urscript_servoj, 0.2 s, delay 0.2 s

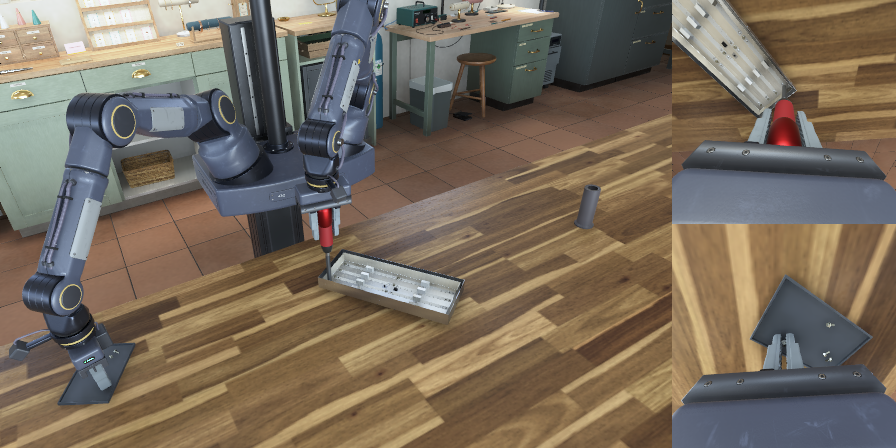R joints 38 58 -16 63 2 48 -147, 442 -575 16, -1 6 -100, -98 -18 0, 6. L joints -38 54 -2 94 -18 49 42, 401 -65 156, -6 1 -100, -16 -99 0, 35. Torso joints 562. Base. Camera 1233 -435 742, -76 37 -53, 46 89 -6
servoj([0.6706, 1.0163, -0.2758, 1.0978, 0.0285, 0.8362, -2.5570]) # right
rq_move(241) # right
servoj([-0.6560, 0.9450, -0.0269, 1.6410, -0.3124, 0.8482, 0.7299]) # left
rq_move(174) # left
set_torso([0.562])
set_base([0.000, 0.000, 0.0000])

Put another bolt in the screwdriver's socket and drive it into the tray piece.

servoj([0.6719, 1.0205, -0.2752, 1.0953, 0.0290, 0.8360, -2.5573]) # right
rq_move(255) # right
servoj([-0.6532, 0.9388, -0.0260, 1.6479, -0.3122, 0.8425, 0.7275]) # left
rq_move(197) # left
